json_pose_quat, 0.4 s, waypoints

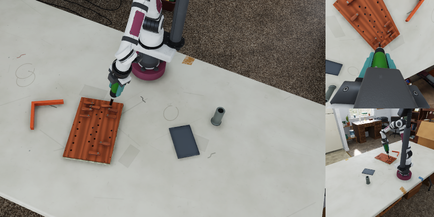R 333 -12 201, -9 -21 -97, -45 -86 23, 33. Camera 1062 356 1255, -56 -13 -82, -37 92 11
{"arm": {"position": [0.333, -0.012, 0.201], "rotation": [0.114, 0.965, -0.238, -0.016], "gripper": 0.033}}

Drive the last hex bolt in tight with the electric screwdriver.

{"arm": {"position": [0.309, -0.054, 0.196], "rotation": [0.006, 0.955, -0.295, 0.003], "gripper": 0.000}}
